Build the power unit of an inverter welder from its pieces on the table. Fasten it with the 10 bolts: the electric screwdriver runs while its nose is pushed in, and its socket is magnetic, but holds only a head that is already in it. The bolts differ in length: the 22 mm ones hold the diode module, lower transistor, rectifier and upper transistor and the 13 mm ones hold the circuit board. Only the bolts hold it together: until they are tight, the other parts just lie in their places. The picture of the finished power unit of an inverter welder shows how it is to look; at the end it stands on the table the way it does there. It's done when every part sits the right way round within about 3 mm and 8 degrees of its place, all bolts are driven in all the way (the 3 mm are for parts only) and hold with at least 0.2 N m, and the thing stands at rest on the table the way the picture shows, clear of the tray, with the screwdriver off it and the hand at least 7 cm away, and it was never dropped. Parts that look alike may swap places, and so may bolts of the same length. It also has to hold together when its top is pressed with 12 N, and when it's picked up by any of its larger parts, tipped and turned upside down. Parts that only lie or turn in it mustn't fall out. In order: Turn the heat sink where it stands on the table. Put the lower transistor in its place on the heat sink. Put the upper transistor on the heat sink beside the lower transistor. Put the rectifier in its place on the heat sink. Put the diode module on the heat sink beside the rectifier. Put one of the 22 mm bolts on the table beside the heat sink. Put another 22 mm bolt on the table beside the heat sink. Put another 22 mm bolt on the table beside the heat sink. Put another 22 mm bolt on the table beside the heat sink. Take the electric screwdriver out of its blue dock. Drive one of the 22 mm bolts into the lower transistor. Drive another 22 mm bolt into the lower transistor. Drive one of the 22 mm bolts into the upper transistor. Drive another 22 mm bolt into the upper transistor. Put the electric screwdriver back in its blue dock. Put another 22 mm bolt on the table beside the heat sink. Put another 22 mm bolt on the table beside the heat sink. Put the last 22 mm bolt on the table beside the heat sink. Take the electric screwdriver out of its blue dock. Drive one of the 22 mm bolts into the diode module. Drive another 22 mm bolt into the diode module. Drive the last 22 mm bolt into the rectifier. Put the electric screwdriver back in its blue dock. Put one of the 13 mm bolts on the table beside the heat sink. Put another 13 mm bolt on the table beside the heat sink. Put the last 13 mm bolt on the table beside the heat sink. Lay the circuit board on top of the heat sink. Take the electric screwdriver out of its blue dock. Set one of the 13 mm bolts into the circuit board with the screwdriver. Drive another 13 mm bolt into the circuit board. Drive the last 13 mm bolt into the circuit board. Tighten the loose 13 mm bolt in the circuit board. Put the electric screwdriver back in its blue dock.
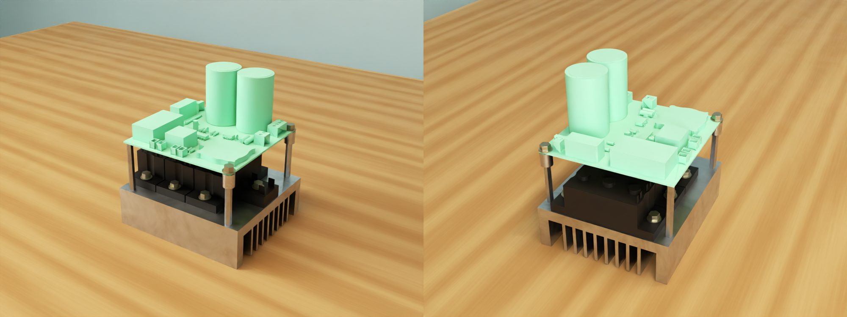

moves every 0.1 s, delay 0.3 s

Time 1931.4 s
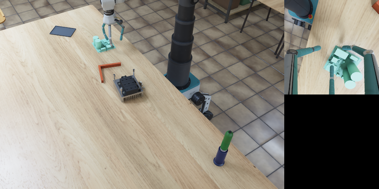C547 R459781628506600507408508462083t500453699i540523699m457526700e454676711

R489478496501523502500m501499500
R487486496502528502500i499500500
R485491494502533503500t500506500i493496500m507496499
R484494494502535503500t500513499i484491498m516491498
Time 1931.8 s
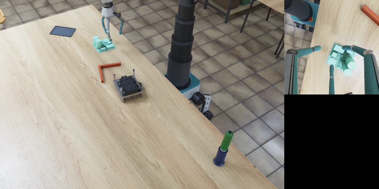C547 R458769627506600507405508471081t500453699i540523699m459524700e453671712

R483495494501537503500t500525495i470483493m529483493e500501499
R482495494501537503500t500525495i472484492m529483492
R482495494500537503500t500491502i513507503m488507503
R482495494500537503500t500487504i518510506m483510506
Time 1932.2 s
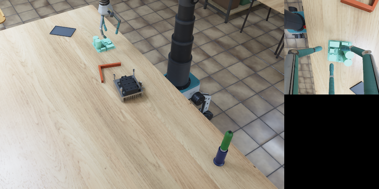C547 R453766626506600507400506506064t500460699i532519699m467519699e453671712

R482496495500538503500t500486503i519511505m481511505
R482495495500538503500t500499501i503502501m497502501
R483495494500536502500i501501500m499501500e499501497
R484496494500534502500i499499500m501499500
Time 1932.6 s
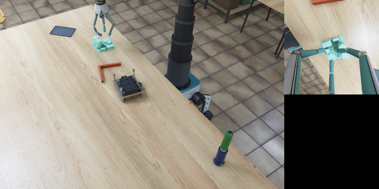C547 R446765623506600505412503547052t500466699i527516699m473516699e453672711

R485496494500530502500t500501500
R489497496500524502500
R493497498500517501500
R496497499500511501500
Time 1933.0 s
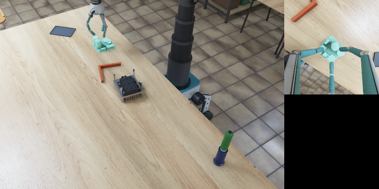C547 R439763621505600503439500579058t500465700i531518699m469518700e453673710

hold
hold
hold
hold
